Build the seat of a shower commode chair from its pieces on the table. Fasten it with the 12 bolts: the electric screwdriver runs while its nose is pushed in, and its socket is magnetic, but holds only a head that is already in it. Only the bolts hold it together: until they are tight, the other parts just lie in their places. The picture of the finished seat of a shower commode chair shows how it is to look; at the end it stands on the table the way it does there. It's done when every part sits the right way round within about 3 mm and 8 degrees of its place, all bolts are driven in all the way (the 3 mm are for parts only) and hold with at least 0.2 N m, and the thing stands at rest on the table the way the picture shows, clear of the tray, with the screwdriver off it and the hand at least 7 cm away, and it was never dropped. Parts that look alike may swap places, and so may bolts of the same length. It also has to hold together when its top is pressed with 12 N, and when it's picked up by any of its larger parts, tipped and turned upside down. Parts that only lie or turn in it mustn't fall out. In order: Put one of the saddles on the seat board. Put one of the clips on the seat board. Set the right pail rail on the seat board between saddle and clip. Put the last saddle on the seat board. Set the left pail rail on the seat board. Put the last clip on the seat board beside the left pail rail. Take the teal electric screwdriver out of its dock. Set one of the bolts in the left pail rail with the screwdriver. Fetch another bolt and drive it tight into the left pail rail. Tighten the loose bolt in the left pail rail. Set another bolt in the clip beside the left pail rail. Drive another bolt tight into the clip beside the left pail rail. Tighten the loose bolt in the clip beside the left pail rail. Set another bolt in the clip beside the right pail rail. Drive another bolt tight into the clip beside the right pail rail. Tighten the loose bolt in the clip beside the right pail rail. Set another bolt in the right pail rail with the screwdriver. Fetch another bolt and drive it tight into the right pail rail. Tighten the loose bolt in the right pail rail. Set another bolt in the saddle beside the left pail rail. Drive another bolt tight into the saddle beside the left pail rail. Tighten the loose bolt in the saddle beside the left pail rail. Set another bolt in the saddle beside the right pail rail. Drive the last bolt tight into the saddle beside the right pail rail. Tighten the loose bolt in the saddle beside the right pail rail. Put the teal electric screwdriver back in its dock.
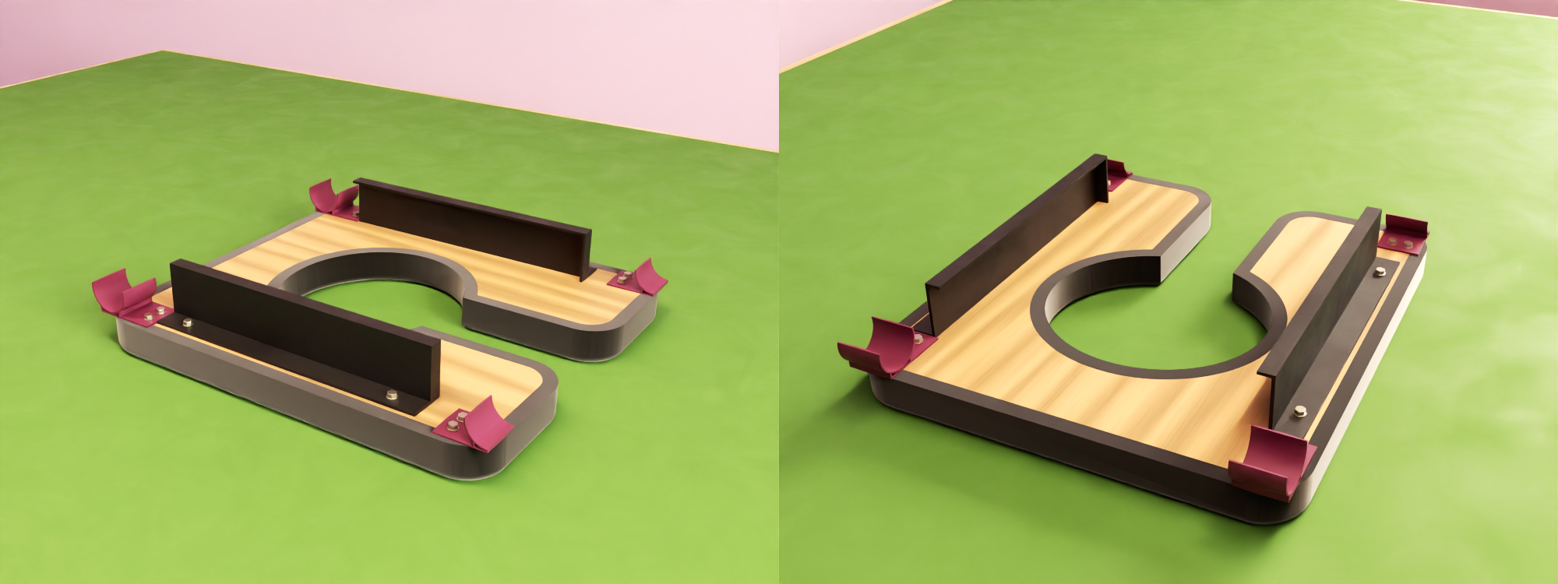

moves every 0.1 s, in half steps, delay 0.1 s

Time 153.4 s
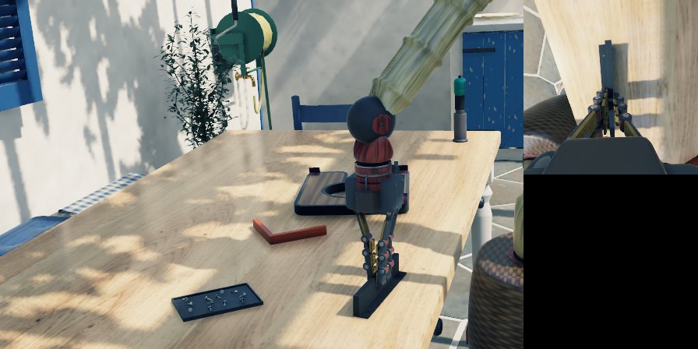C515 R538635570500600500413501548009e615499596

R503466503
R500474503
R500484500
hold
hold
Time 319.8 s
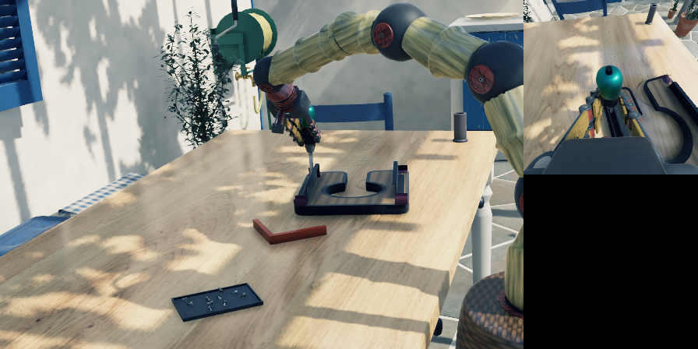C515 R520609742531569565590500456030e562534618

hold
hold
hold
hold
R503504497
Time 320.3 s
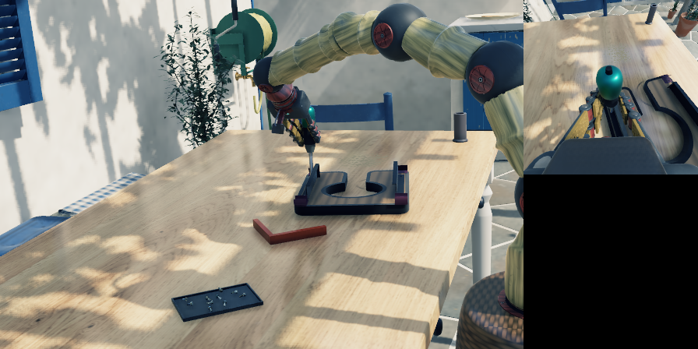C515 R520609742531569565590500456030e562534618

R503502497
R501498499
R501496499
hold
hold
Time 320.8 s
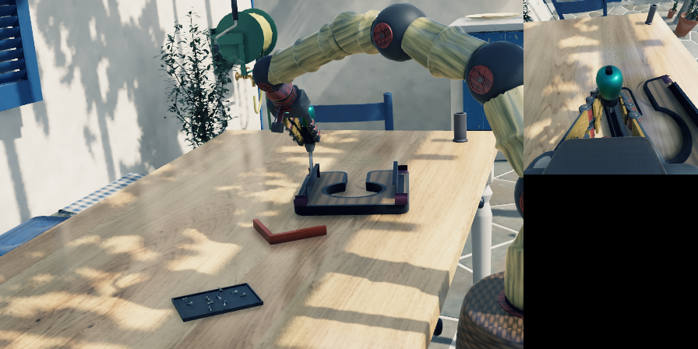C515 R519609742532570564590500456030e562534618

hold
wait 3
R501504496
R503506497
R503508497
R503508497
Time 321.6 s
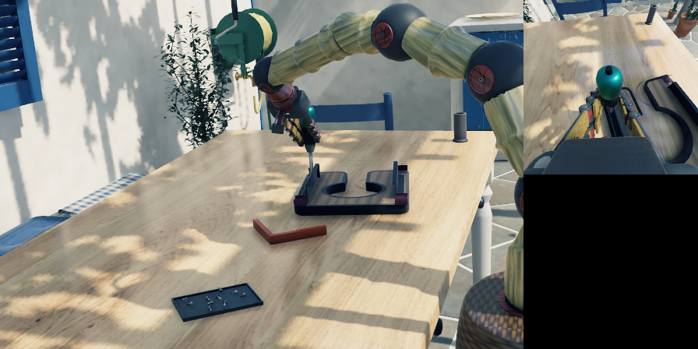C515 R520609742531569565590500456030e562534618

hold
R504508496
R503508497
R503510497
R503510497497502500500
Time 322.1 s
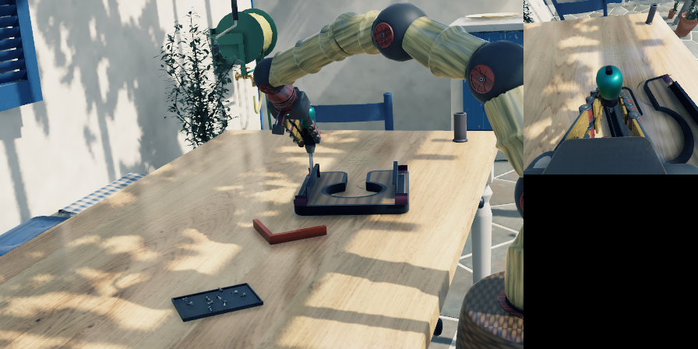C515 R520609742531569565590501456030e562534618

R503510497
R503510497
hold
hold
hold
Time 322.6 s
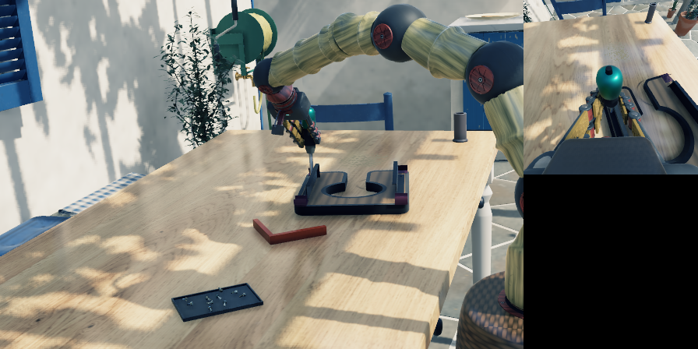C515 R520610742532569565590501456030e562535618

hold
hold
hold
hold
hold
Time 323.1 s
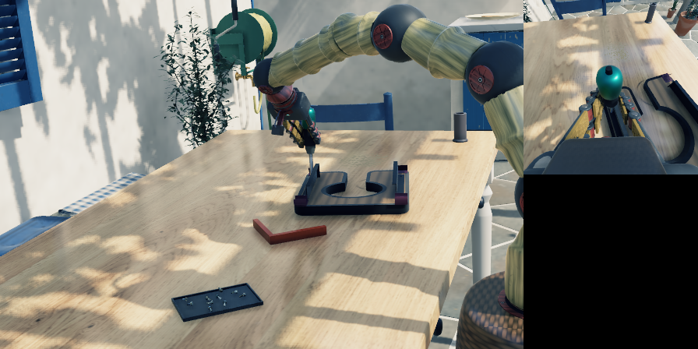C515 R520610742532569565590501456030e562535618

hold
hold
hold
hold
hold
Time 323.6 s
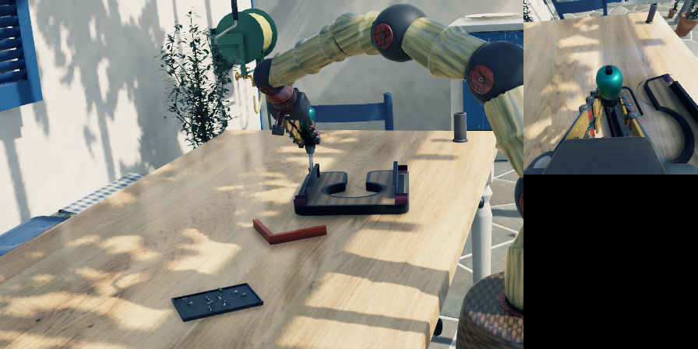C515 R520610742531569565590501456030e562535618

hold
hold
hold
hold
hold
